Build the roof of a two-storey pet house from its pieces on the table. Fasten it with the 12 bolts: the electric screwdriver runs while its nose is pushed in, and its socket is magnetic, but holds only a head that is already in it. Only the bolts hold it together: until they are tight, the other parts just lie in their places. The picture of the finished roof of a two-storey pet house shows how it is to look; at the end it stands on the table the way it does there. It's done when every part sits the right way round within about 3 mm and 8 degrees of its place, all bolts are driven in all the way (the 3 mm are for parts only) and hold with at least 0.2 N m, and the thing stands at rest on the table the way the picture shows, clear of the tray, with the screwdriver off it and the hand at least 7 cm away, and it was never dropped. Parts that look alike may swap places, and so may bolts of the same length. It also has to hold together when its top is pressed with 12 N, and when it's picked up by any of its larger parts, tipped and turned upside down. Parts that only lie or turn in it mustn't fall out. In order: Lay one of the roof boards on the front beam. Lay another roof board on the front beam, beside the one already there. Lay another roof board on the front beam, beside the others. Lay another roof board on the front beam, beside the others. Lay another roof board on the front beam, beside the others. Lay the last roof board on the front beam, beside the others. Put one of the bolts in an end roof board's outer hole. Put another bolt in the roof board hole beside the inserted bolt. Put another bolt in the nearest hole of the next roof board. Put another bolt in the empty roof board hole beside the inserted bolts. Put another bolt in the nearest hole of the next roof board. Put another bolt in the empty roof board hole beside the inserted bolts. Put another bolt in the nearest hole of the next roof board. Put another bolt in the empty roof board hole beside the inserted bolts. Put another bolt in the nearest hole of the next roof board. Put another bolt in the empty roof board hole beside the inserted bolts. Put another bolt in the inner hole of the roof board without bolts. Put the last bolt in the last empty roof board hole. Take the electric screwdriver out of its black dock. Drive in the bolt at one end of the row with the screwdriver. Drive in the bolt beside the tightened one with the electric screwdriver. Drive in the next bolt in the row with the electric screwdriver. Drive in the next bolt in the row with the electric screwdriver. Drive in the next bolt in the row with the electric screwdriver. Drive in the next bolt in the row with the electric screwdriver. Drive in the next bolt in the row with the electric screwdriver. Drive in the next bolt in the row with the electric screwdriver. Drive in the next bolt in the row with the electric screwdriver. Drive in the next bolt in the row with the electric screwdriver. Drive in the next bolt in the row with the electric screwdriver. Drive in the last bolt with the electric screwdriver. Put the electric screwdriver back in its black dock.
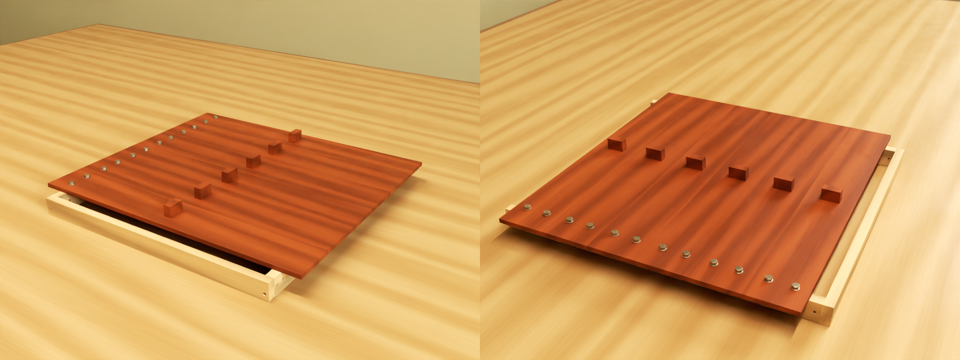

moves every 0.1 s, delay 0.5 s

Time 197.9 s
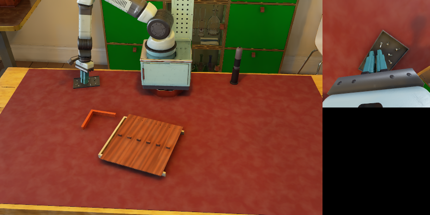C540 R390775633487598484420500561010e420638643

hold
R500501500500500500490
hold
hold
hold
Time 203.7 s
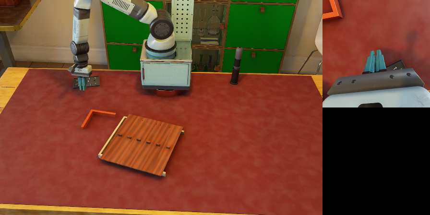C540 R394767606497598480401499513006e423632618

R536496468478480486500
R539494469475487483500
R543492470474494480500
R545491473473498478500e476539543
R546490477473500478500
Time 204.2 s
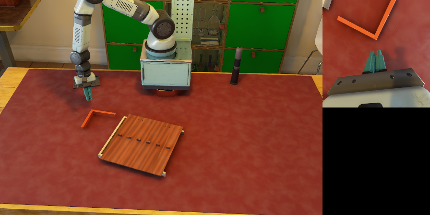C540 R408766582512597477411500454006e426632606

R547490481472501477500
R546492484473501478500
R544495487475501479500
R539501490480501482500
R530508493487501489500
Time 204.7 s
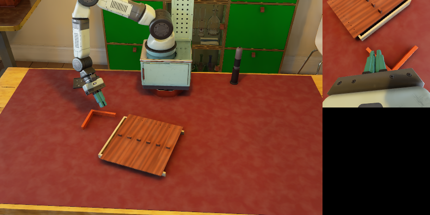C540 R427763567543575449424500435006e415645622

R519513495493500494500
R510515498e500524501
R503511500
hold
hold
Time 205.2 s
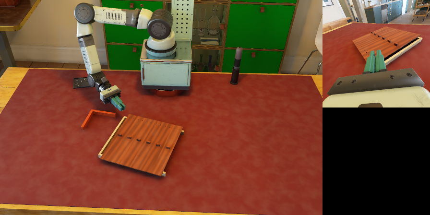C540 R452760559563522425424500436006e407677638

hold
hold
hold
hold
hold
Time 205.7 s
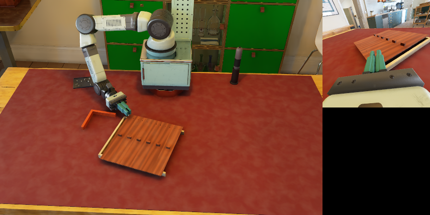C540 R459766557564511424423500436006e407688639

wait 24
R501501499
R502502498
R502503498
R501503499
R500503500
R500503500
R500503500
hold
R500502500
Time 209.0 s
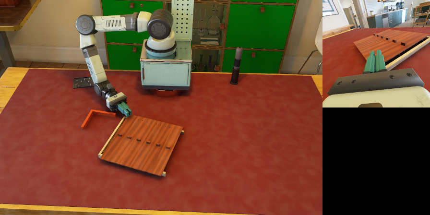C540 R459766556564511424423500436006e407689639

R500502500
R500502500
hold
hold
hold
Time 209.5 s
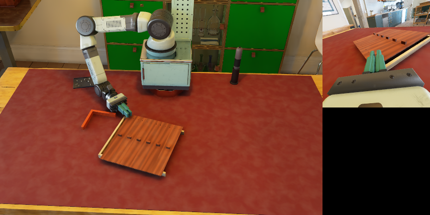C540 R459768556564511424423500436006e407690638

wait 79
R500501500
R501502500
R501502500
R500501500500500500514
R500500500500500500506
hold
R500500500
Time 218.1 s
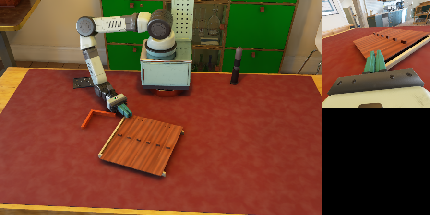C540 R459768556564511424423500436006e407691638

hold
hold
R500500500500500500514
R499493501
R497484502501499501500
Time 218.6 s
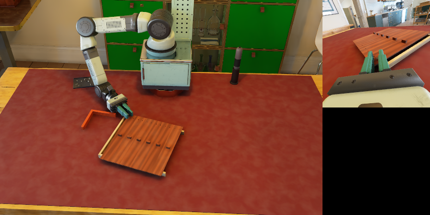C540 R460769556564511424423500436017e407692638

R489482507505495504500
R480486515509490508500
R475491521512484514500
R475497523515479517500
R476501523514475519500
R478503524512473519500
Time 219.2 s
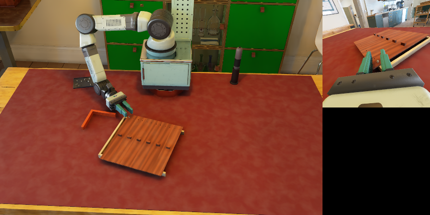C540 R459765557565513425424500435026e407688638

R478504525510473520500
R476504526508472521500
R476505525506472522500
R477504524503473522500
R476503524501473522500
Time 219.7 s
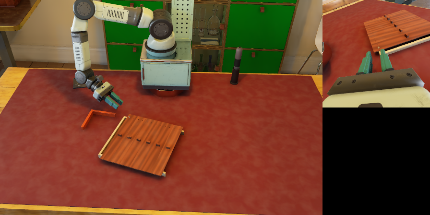C540 R446762568577547456451499413026e410659621

R475503524500472522500e517477487
R474503524497472522500
R475503524495473521500
R476503523493473521500
R476502522491473520500
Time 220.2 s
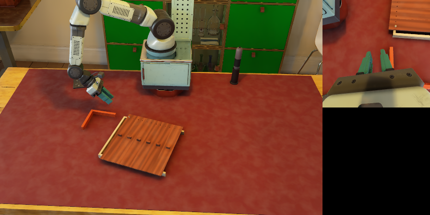C540 R434764581562578498498499400026e419644603

R477501522489472518500
R479500522488471515500
R480499525490470511500
R480499528493468506500
R483500529497467503500
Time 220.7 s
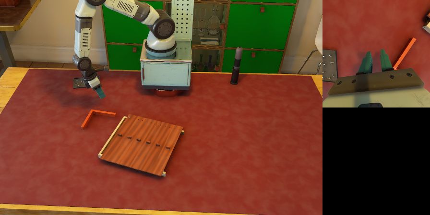C540 R420765593523596512548499412026e427632600

R484500530499467501500
R485499532500465500500
R485499533500466500500
R484501536500467500500
R485505539500468500500
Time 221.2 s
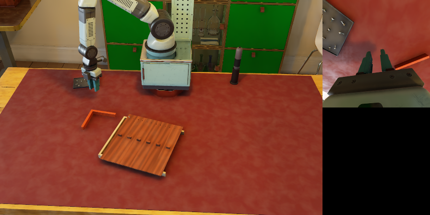C540 R409765607500600500587500451026e427627615

R487510537500475500500
R489514531500484501500
R493516520500491501500
R497515509
R498510503
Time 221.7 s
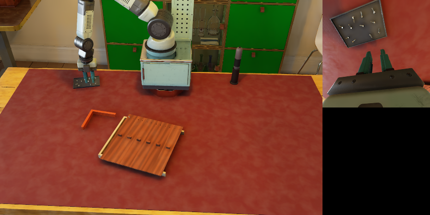C540 R401765622500600499600500506026e425629637

hold
R500501500
hold
hold
hold
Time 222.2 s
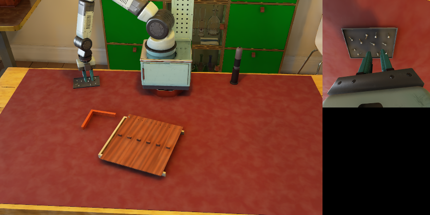C540 R397772636499600499594501534026e422637651

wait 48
R500500500500499500484
R500501500
R501503500500500499500
R501505501
R502506501
R502507501
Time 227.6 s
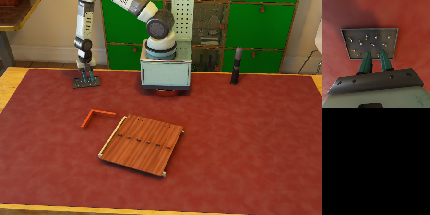C540 R396773636499600499594501533026e421638650

R501508501501501500500
R500507502
R500505501500500500500
R500503500
hold
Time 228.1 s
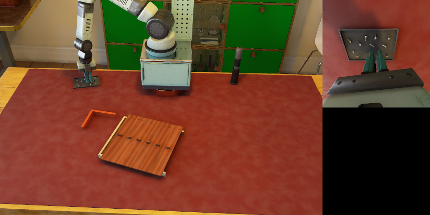C540 R397775636500600499594500534010e421639650

hold
R500500499500500500490
hold
hold
hold
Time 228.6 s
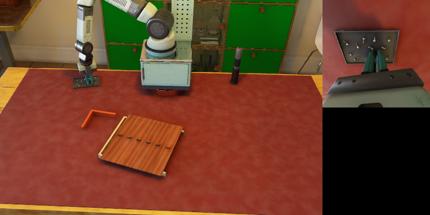C540 R397778637500600500594500533010e419642649

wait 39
R500496500
R499488498
R498482489501499501500
R497481476503497501500
R495483463505494502500
R494487454509490504500
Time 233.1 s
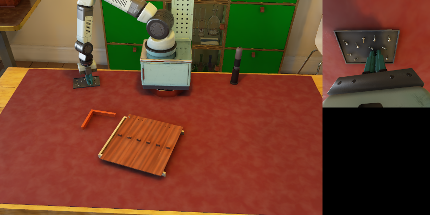C540 R397778637500600500594500533006e419642648

R495492451512486506500e504493422
R495495450515483508500
R497496452515482509500
R500496450515482511500e529504413
R504496448514481512500
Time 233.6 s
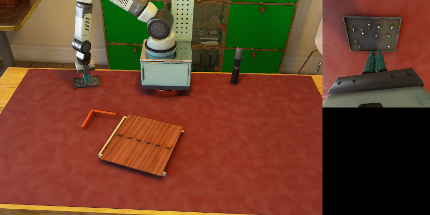C540 R396770627498600503593501538006e421635639

R509495449514481513500
R514495451513481514500
R521494451512480516500
R527494455510480516500e547512453
R533494459509480517500
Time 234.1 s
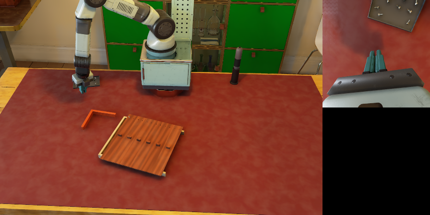C540 R395767601479595525577500564006e429633595

R539494465508481517500
R545493468507480518500
R547493473506480518500
R549494479504480519500
R551494484503481519500
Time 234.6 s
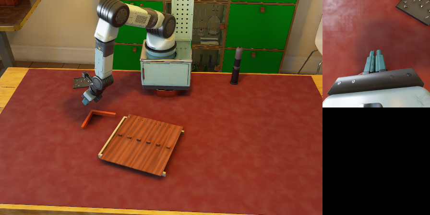C540 R404764575445578531549500587006e454639562

R552495489502481519500
R551497492501483518500e562538489
R550500494499486515500
R547503495499489511500
R539508497500493506500
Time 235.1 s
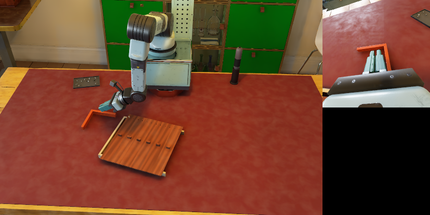C540 R428761560415552513515500599006e484649545

R529511499500497503500
R517514501
R507513501500500501500
R501508500
hold
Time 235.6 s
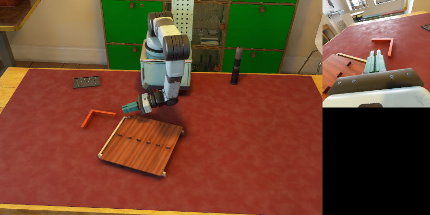C540 R452759556404526488487500599006e516667540

hold
hold
hold
hold
hold
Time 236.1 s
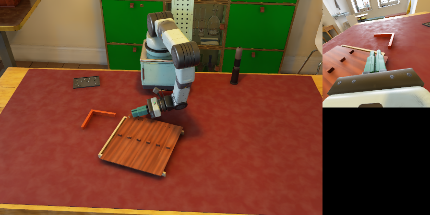C540 R463765556404521483483500599006e523675541

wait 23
R500502500
R499503499
R499504499
R500504500
R501503500
R501502500
R500502500
R500503500
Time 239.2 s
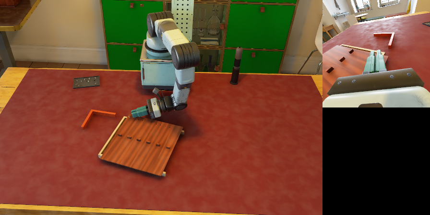C540 R463766556404522483483500599006e523676541

hold
R500502501
hold
hold
hold
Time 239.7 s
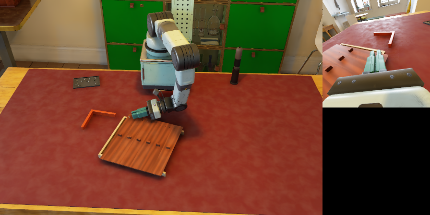C540 R463768555404522483483500599006e523677540

hold
hold
hold
hold
hold
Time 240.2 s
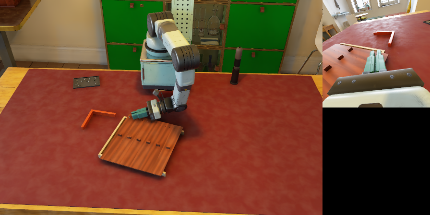C540 R463768556404521483483500599006e523678540

hold
hold
hold
hold
hold
hold
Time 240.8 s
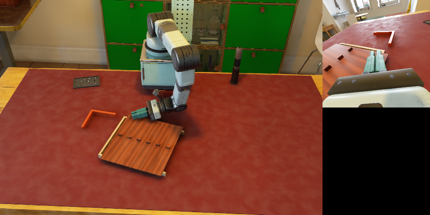C540 R463768556404522483483500599006e523678540

hold
hold
hold
hold
hold
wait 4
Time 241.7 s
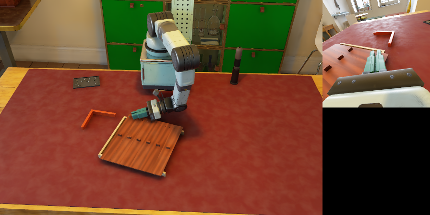C540 R463768556404522483483500599006e523678540

hold
hold
hold
hold
hold
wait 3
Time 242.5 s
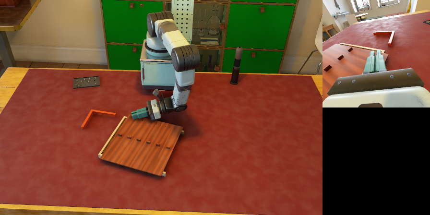C540 R463768556404522483483500599006e523678540

hold
hold
hold
hold
hold
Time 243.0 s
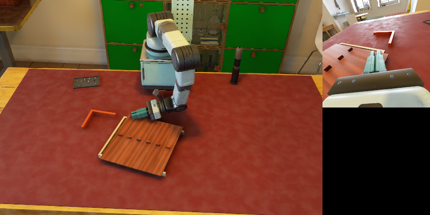C540 R463768556404522483483500599006e523678540

hold
hold
hold
hold
hold
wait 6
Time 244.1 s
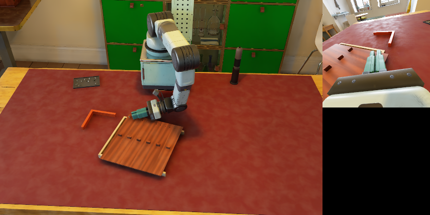C540 R463768556404522483483500599006e523678540

hold
hold
hold
hold
hold
hold
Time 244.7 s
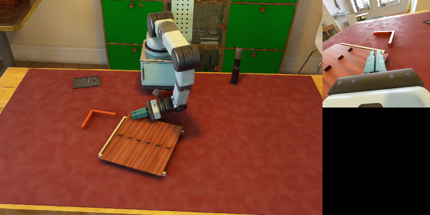C540 R463768556404522483483500599006e523678540

hold
hold
hold
hold
R500501500
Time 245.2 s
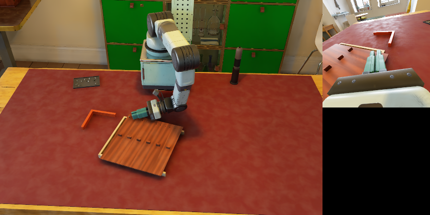C540 R463768556404522483483500599006e523678540

R501502500
R501502500
R500501500500500500514
R500500500500500500506
hold
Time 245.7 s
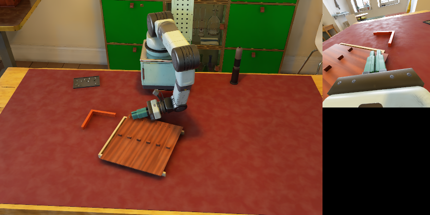C540 R463768556404522483483500599006e523678540

hold
R500500500500500499514
R499494500e495493499
R497485501500501500500
R488481507500505499500
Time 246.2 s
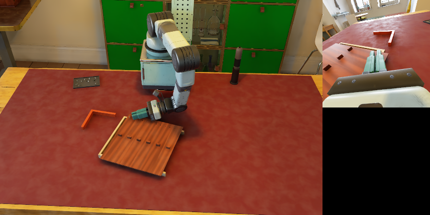C540 R463769556404521483483500599013e523679540

R476481516500511497500
R469488524500520494500
R467495527500528491500
R471499526499531490500
R477500524497532490500e439474507
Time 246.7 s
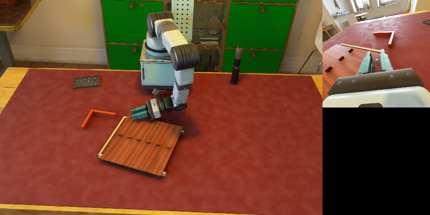C540 R462766556404522484483500599026e522675540

R481501522496533490500
R482502521495534491500
R483503520494533492500
R484503520493532492500
R484502519492533493500
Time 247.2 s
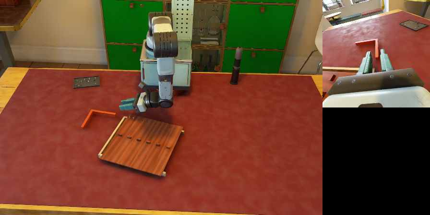C540 R449761566407532516517500599026e500661540

R486502517492532494500
R486502517491532495500e450490532
R487502517490532496500
R486502518490533498500
R487502518490532499500
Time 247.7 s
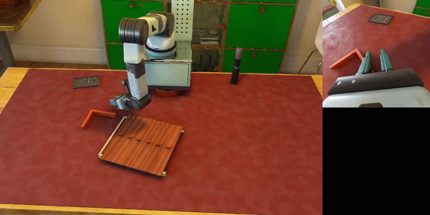C540 R439762577438550561570501571026e469651548

R486502517490532500500
R485501516490533502500
R486501516490533503500
R485501516490533504500e474493546
R484501515491533505500
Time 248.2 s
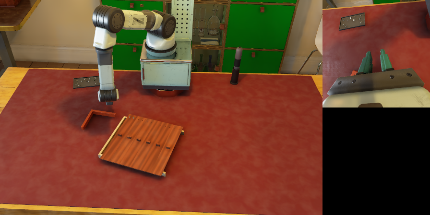C540 R431763587490567574599500513026e444645565

R484502514492532506500
R483502515492532507500
R484501515493532508500
R484501516494532509500
R483501518495533509500
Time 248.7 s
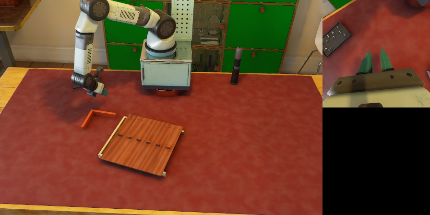C540 R422764596528580554588501453026e428641587

R482501518496532509500
R482502519498533510500
R482501519499532510500
R481500520500532511500e503492526
R481500521502532511500
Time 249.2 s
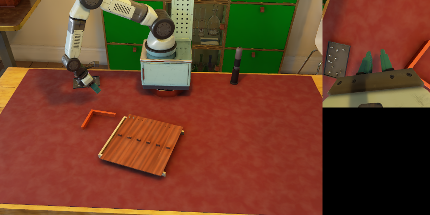C540 R413764604539590521546501411026e421638607

R482500521503533510500
R482500523504533509500
R482500524505532509500
R481502528506532509500
R480504532507530507500
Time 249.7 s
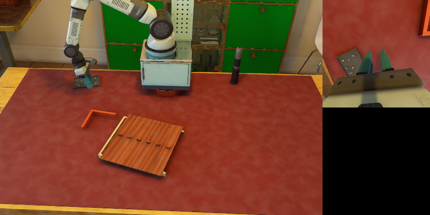C540 R403765614526596497488500401026e421634623

R482508532506524505500
R485513527504515504500
R490515518502508502500
R495515509
R498511503
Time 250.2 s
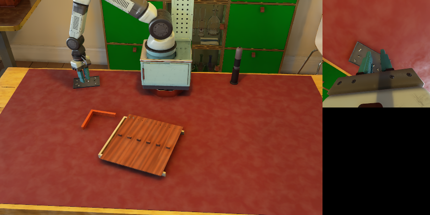C540 R393765627506600495433500426026e422632627

hold
hold
hold
hold
hold
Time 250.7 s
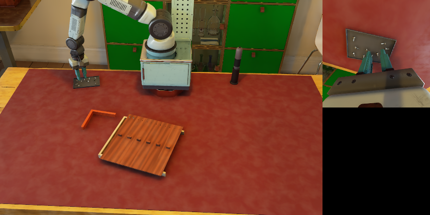C540 R386771639500600500416500446026e418638629

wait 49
R500501500500501500484
R500502500
R499504500
R499506500
R500507499
R500508499500501500500
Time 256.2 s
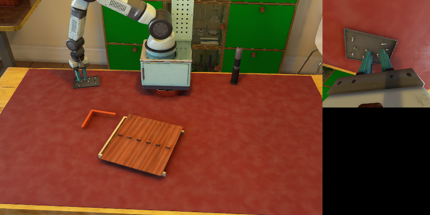C540 R386773639500600500416500446026e418639629

R500508500
R500507500
R500505500
R500503500
hold
